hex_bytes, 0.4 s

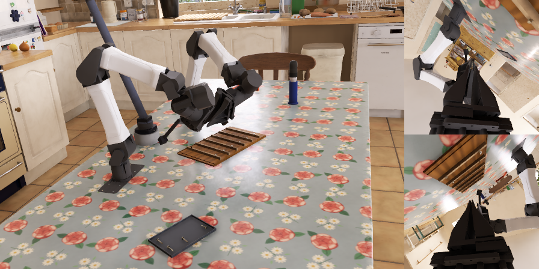R -49 498 1265, 38 54 75, -64 -43 63, 2. L -18 492 1297, -74 21 -64, 66 43 -62, 12. Camera 1389, -3 38 92, 100 7 0

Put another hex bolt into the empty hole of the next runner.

7F27FD7FC7FB8027FAFFF80B8068108098057EBD57
